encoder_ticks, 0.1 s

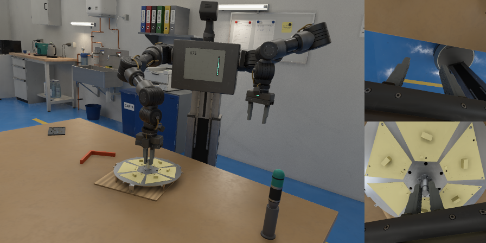R joints 81 10 -108 65 -68 1 151, 590 -137 837, 0 0 -100, 9 100 0, 15. L joints 121 43 -123 125 -68 12 -40, 441 298 1049, 0 -1 -100, -47 -88 0, 60. Torso joints 789. Base. Camera 1725 231 1353, -94 -19 -26, -22 97 7
2974,2165,817,2785,1271,2055,3765,15,3424,2533,643,3470,1275,2185,1595,60,789,0,0,2048

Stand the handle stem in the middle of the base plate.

2972,2163,816,2780,1273,2055,3763,0,3424,2533,643,3470,1275,2185,1595,60,789,0,0,2048
